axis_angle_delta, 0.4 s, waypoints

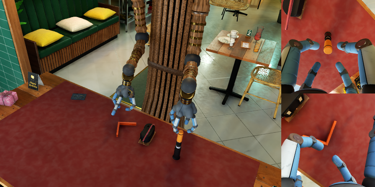R 505 -54 154, 30 3 -95, 13 -99 1, 40, tips 0 -30 163, 145 0 158, 0 30 163, -145 0 158. L 558 395 267, 0 1 -100, -99 16 0, 76, tips 0 48 178, 47 0 178, 0 -47 179, -47 0 178. Base. Camera 1623 721 1267, -70 -40 -58, -52 85 4

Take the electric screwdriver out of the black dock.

right position: 0.0 0.6 0.0; rotation: -0.99 0.02 -0.13 0.5; gripper: 4.0; thumb: 0.0 0.0 0.0; index: 0.1 0.0 -0.1; middle: 0.0 0.0 0.0; ring: 0.0 0.0 0.0
left position: 0.0 0.7 -0.3; rotation: -1.00 0.00 0.09 0.4; gripper: 7.6; thumb: 0.0 0.0 0.0; index: 0.0 0.0 0.0; middle: 0.0 0.0 0.0; ring: 0.0 0.0 0.0
base: 0.0 0.2 0.0
